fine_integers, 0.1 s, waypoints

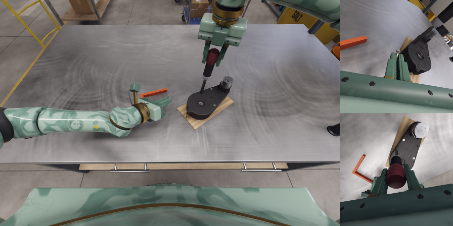R 531 -137 994, 0 0 -100, -34 -94 0, 34. L 476 8 847, 65 -66 -37, -56 -75 35, 4. Base. Head 0 60. Camera 163 0 1283, 50 0 -87, 0 -100 0
53096,-13712,99396,30921,-5409,19,3421,47552,819,84734,21403,-4393,12263,356,0,0,0,-4,10462

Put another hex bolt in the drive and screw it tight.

53054,-13707,98898,30913,-5390,-72,2469,48484,-6152,85220,19943,-7398,15127,592,-9,-38,-1,-31,10436
